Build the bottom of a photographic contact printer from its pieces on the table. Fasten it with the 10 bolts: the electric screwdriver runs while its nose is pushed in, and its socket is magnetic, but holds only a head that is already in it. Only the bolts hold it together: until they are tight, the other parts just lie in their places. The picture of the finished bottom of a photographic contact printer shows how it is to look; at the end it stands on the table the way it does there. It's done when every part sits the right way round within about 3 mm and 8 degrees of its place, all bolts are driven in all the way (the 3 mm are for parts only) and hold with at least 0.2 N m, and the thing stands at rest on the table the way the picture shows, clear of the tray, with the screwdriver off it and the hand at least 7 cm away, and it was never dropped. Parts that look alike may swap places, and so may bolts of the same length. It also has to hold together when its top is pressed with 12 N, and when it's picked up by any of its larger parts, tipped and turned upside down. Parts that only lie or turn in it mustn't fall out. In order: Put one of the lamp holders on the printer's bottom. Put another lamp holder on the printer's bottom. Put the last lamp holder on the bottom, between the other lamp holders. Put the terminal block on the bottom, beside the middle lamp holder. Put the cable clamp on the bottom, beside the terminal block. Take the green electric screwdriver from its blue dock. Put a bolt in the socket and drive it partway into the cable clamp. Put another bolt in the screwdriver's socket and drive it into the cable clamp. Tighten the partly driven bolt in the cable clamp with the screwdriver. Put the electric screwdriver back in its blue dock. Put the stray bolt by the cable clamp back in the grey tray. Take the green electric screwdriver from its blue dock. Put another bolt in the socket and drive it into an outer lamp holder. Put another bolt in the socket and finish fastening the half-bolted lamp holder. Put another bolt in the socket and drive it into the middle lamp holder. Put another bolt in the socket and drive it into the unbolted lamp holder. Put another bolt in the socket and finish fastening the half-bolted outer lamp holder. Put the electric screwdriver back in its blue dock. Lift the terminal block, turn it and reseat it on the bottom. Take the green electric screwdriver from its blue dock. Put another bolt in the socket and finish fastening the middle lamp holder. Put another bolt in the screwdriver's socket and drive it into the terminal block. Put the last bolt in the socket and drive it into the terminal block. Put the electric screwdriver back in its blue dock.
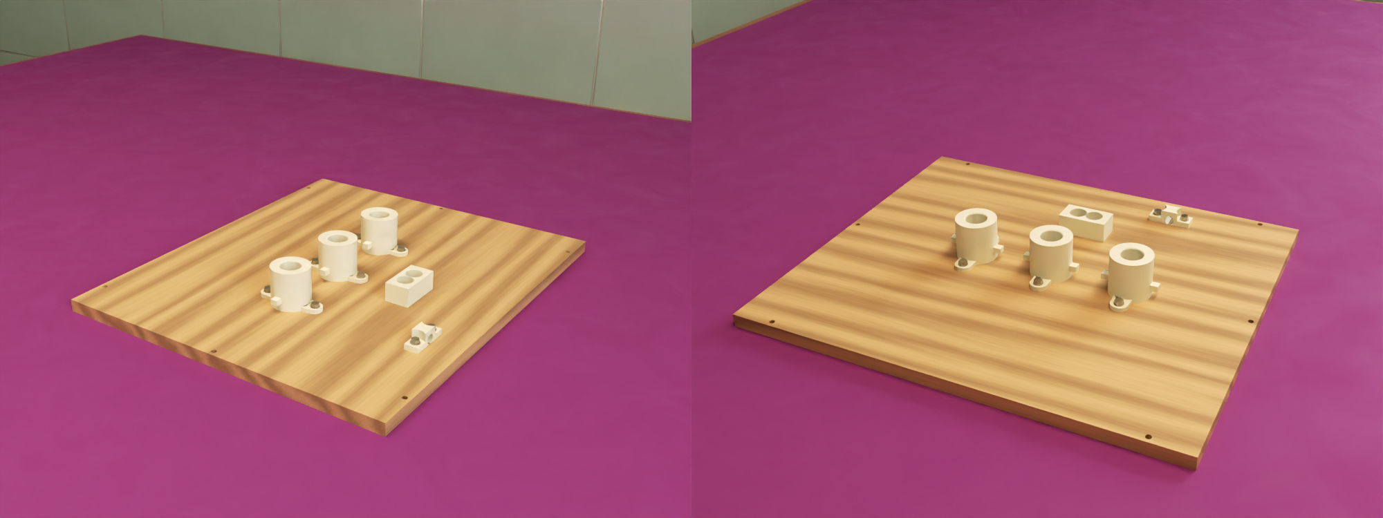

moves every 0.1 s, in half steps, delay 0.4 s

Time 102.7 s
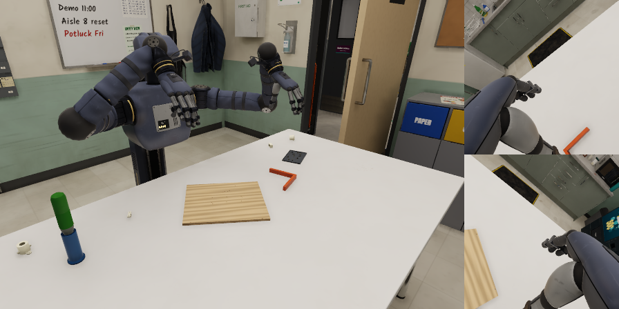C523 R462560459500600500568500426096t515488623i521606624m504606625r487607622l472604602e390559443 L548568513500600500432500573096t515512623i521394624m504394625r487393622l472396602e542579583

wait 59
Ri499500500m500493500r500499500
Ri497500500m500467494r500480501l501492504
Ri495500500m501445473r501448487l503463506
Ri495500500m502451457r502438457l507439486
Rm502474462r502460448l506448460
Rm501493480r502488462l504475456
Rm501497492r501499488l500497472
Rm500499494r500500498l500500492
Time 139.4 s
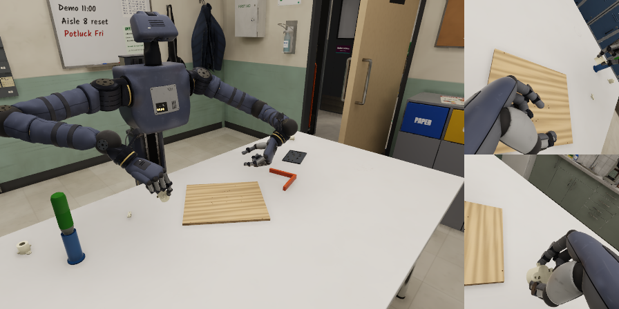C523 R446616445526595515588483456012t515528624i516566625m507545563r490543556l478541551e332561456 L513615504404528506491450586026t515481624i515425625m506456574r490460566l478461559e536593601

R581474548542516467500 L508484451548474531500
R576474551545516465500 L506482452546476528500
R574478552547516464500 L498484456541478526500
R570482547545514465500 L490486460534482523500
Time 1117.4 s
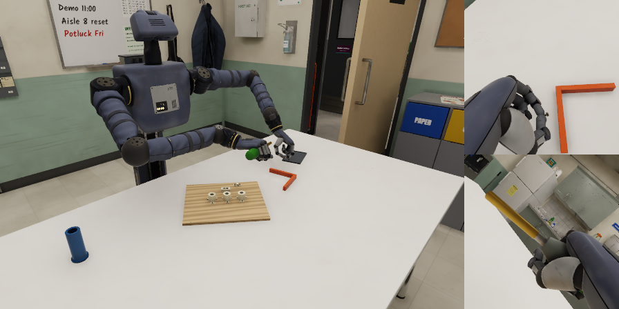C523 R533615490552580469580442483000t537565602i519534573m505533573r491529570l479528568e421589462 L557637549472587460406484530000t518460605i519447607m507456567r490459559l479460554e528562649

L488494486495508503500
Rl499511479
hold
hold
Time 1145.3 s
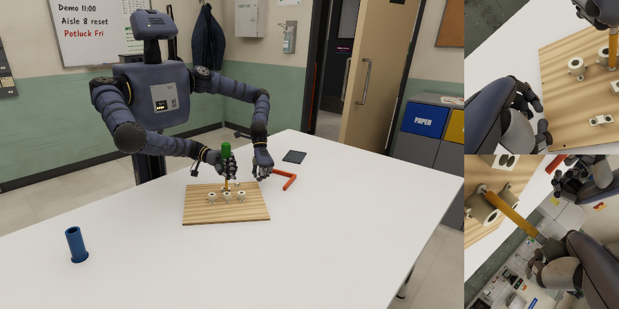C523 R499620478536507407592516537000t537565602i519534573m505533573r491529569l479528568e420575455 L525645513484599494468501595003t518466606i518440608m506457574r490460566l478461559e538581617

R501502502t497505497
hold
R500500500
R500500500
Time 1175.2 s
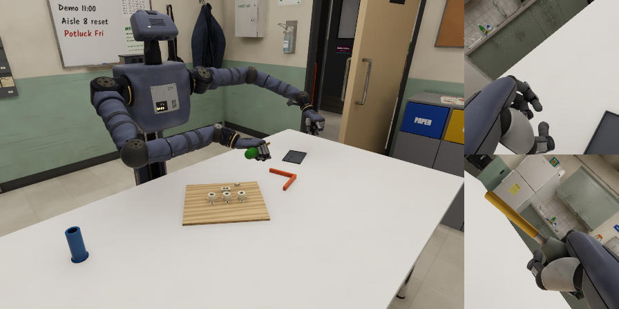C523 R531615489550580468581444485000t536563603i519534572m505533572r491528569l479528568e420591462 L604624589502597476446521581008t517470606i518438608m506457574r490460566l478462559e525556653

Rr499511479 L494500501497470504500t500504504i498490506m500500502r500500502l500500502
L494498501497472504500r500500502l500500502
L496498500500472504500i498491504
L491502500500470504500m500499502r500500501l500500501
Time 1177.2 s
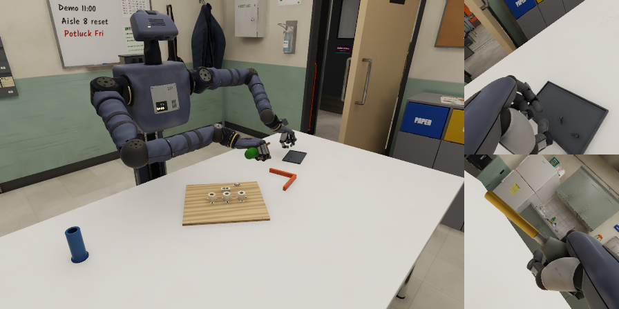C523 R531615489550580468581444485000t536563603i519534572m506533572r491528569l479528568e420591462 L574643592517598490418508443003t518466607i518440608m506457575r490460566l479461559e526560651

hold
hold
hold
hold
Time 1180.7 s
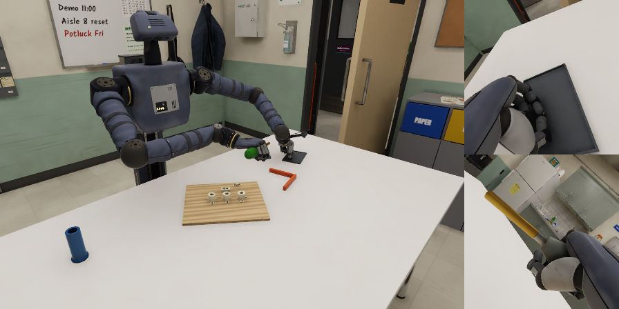C523 R531615489550580468581444485000t536563603i519534572m505533572r491528569l479528568e420591462 L578656589518598501472507404000t518462604i519443607m506457568r490459560l479460555e533582633

Li500501500
Rm500509483r499511480 Lt500499501
hold
Li500501500
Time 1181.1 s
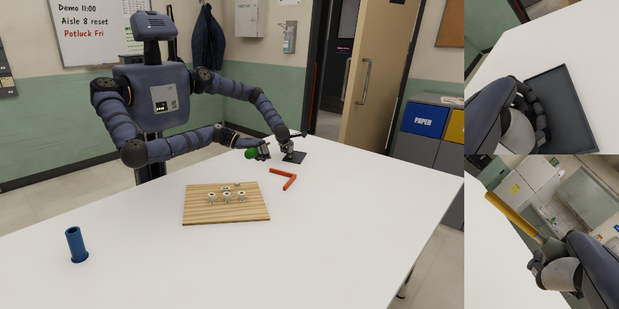C523 R531615489550580468581444485000t536563603i519534572m505533573r491528569l479528568e420591462 L578656589518598501472507404000t518461604i519444607m506456567r490459559l478460554e533582633

hold
hold
Lt499499500i500501499
hold
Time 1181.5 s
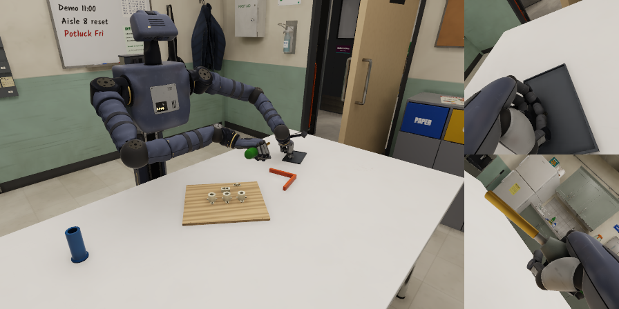C523 R531615489550580468581444485000t536563603i519534572m505533572r491528569l479528568e420591462 L578656589518598501472507404000t518460604i519445607m506456567r490459559l478460554e533582633

hold
Li500501500
hold
hold
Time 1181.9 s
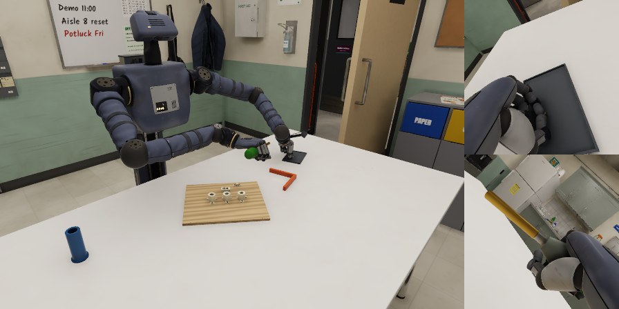C523 R531615489550580468581444485000t536563603i519534572m505533572r491528569l479528568e420591462 L578656589518598501472507404000t518460604i519446607m506456567r490459559l478460554e533582633

hold
hold
L499500503
L500494500
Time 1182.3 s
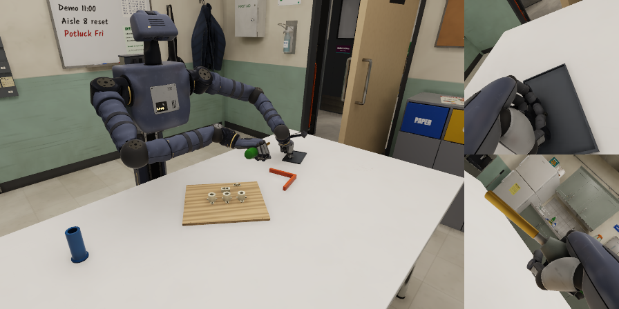C523 R531615489550580468581444485000t536563603i519534572m505533572r491528569l479528568e420591462 L578656589518598501472507404000t518459604i519446607m506456567r490459559l478460554e533582632

L502486499500502500500
L503476492498508501500i500502499
L508470480494516501500
L515468463491526500500
L521470444487540500500i500501500
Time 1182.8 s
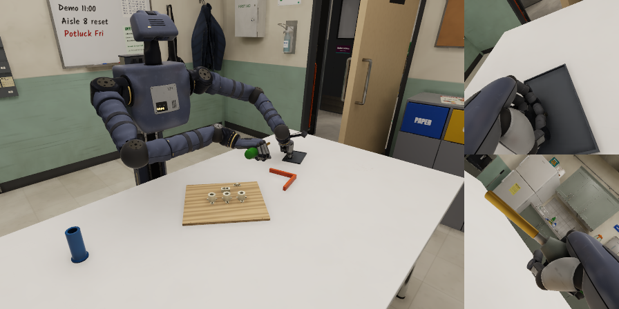C523 R531615489550580468581444485000t536563603i519534572m505533572r491528569l479528568e420591462 L578655589518598502471507404000t518459605i519446607m506456567r490459559l478460554e533582633

L525472431483552502500
L522474425481558503500
L515474425479560502500t500499500i500502499
L502476429479562502500
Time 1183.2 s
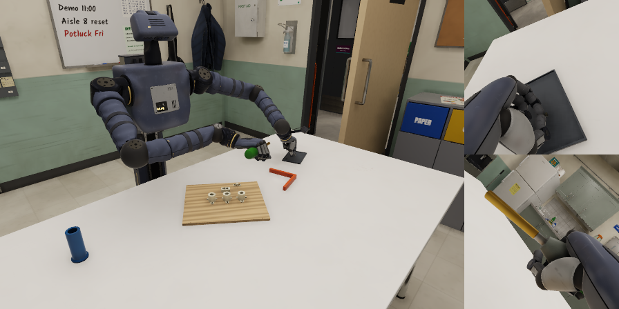C523 R531615489550580468581444485000t536563603i519534572m505533572r491528569l479528568e420591462 L581649583517598494458502410000t517460605i519446607m506456567r490459559l478460554e533579634

L488476434479564502500
L478478437479564502500t500498499
L470478441477562503500
L458480445477560503500
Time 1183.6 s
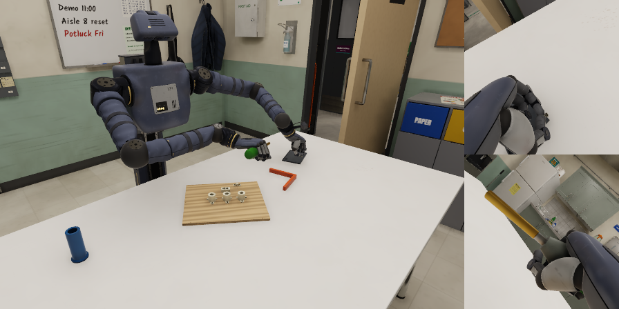C523 R531615489550580468581444485000t536563603i519534572m505533572r491528569l479528568e420591462 L584644567508596475424490436000t517460605i519446607m506456567r490459559l478460554e533576636

L447480446479560502500
L438480451479560502500
Ri502510485 L429480454479558504500
L419482461481556503500e495480512
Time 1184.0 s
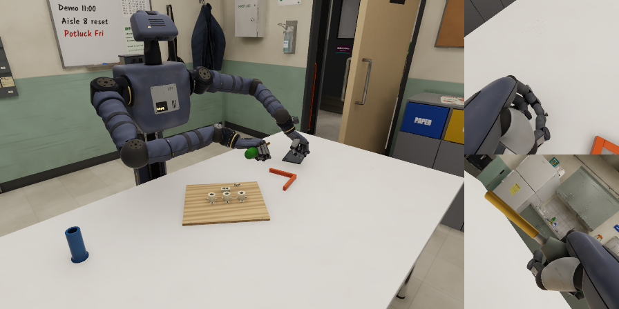C523 R531615489550580468581444485000t536563603i519534572m505533572r491528569l479528568e420591462 L579639553491591461404481478000t517460605i519446607m506456567r490459559l478460554e532572640

L414484466481552503500
L422486471483546502500
Rr499511479 L434492478488538502500
L453494484490526503500
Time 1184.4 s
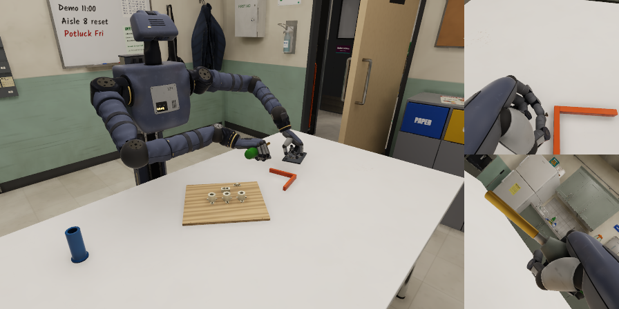C523 R531615489550580468581444485000t537563603i520534572m505533572r491528569l479528568e420591462 L564635542471585456405479523000t517459605i519446607m506456567r490459559l478460554e530569644

Ri501510485 L470496491495516503500
hold
hold
L500498500t501498499
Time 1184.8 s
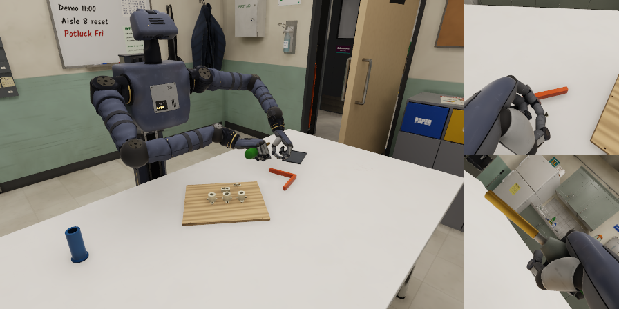C523 R531615489550580468581444485000t537563603i520534572m506533572r491528569l479528568e420591462 L549632537457580459417483553000t517459605i519446607m506456567r490459559l478460554e530567645

hold
hold
hold
hold
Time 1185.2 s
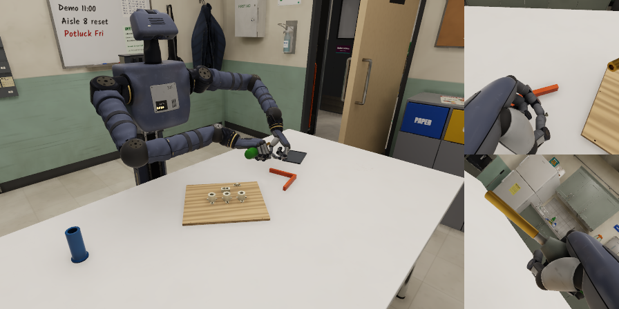C523 R531615489550580468581444485000t536563603i519534572m506533572r491528569l479528568e420591462 L546632536454579460420483557000t517459605i519446607m506456567r490459559l478460554e530567645

hold
hold
Rr499511480
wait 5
Lt500498499
hold
hold
hold
hold
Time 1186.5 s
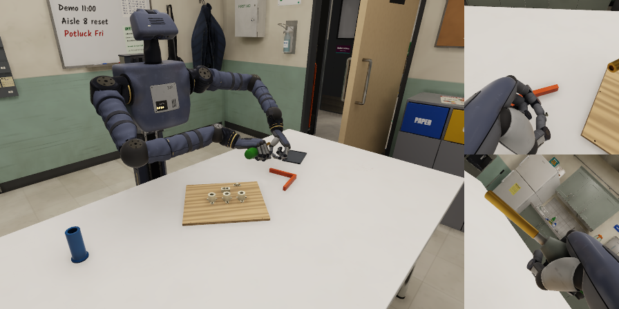C523 R531615489550580468581444485000t536563603i519534572m506533572r491528569l479528568e420591462 L546632536454579460420483557000t518459605i519446607m506456567r490459559l478460554e530567644

hold
R501500506496500500500 L500500500503502505500i500501500
R504504512490500498500 L500500500508506512500
R509512522483500493500 L502500499513510520500
R514516531475502491500e527516526 L502500499517514529500i500502499
R516520539470504491500 L502498499517514529500e517520464
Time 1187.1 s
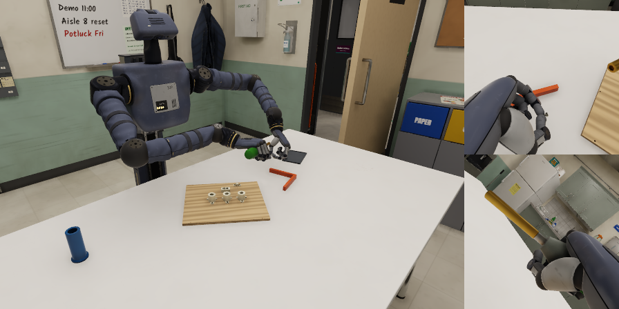C523 R531615489550580468581444485000t536563603i519534572m506533572r491528569l479528568e420591462 L546632536454579460420483557000t518459605i519446607m506456567r490459559l478460554e530567644

R519520544468502490500 L499496498514512522500
R514518540473502491500 L500496500508506512500
R508514532480502492500 L498500501
R505508518
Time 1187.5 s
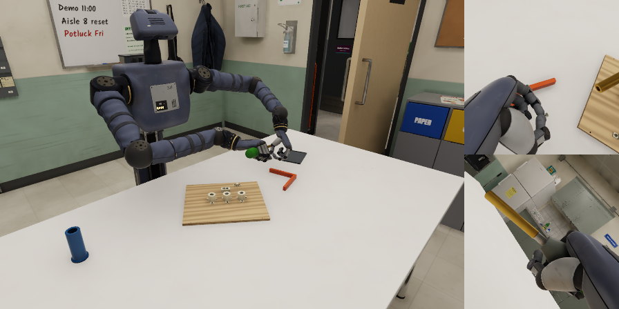C523 R533617493553574458579439492000t536563603i519534572m506533572r491528569l479528568e423594466 L546632536441575470427466560000t518459605i519446608m506456567r490459559l478460554e532570640

R503504510497500499500
R502500504498500501500
hold
Rr498511480
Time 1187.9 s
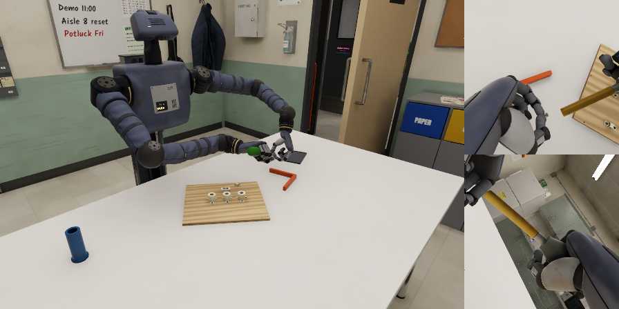C523 R537621501557560444574433503000t536563603i519534572m506533572r491528569l479528568e429598474 L546631536431569478435455561000t518459605i519446608m506456567r490459559l478460554e534572636

hold
hold
hold
hold
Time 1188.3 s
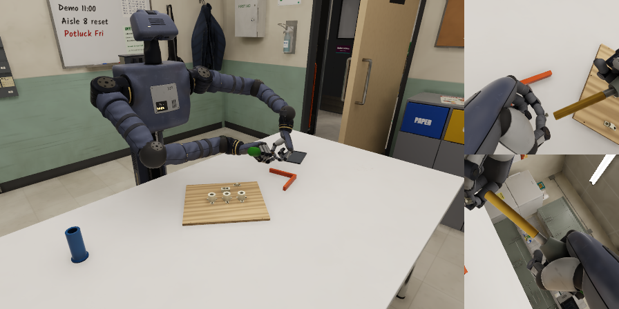C523 R537621502557558442573432505000t536563603i519534572m506533572r491528569l479528568e430598476 L546632536432570478435455561000t518459605i519446608m506456567r490459559l478460554e534572636

hold
Rr499511480
hold
hold
Rm499509483
hold
hold
hold
hold
hold
Rm500509483
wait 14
Ri502510485
R497506499507500505500
R495520496517504516500
R495534494527508526500
R493546495537510533500e504498503
R492544497536508531500
R495530503525506523500
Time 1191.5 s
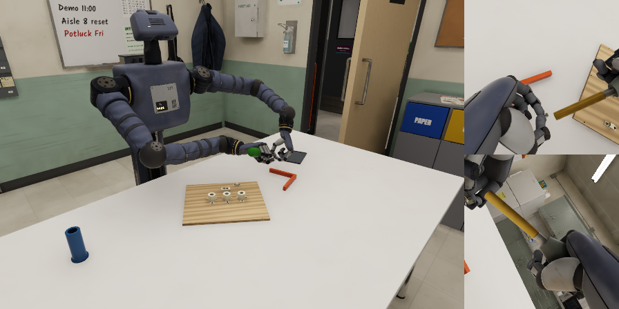C523 R537623502556562444575434502000t537563603i520534572m506533572r491528569l479528568e430598476 L546632536432570478435455561000t518459605i519446608m506456567r490459559l478460554e534572636

R498516505515504515500
R501504506i501510485
R501498506
hold
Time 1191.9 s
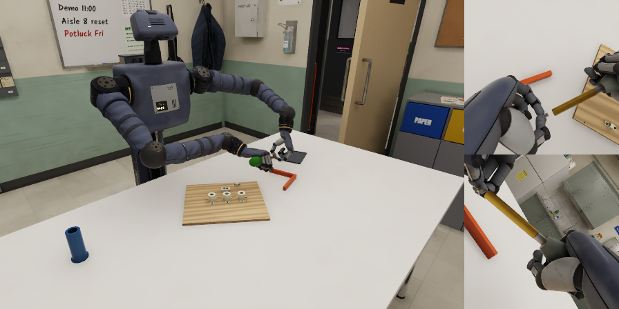C523 R535633501537583458587453484000t537563603i520534572m506533572r491528569l479528568e430599476 L546632536432570478435455561000t518459605i519446608m506456567r490459559l478460554e534572636

hold
hold
hold
hold
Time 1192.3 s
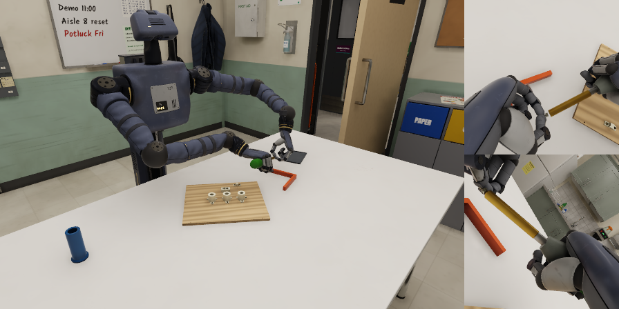C523 R535635502533586461588457481000t536563603i519534572m506533572r491528569l479528568e431599478 L546632536432570478435455561000t518459605i519446608m506456567r490459559l478460554e534572636

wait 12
R500498504
R501500506
R502500508i502510485
R503498505
hold
hold
L501498502
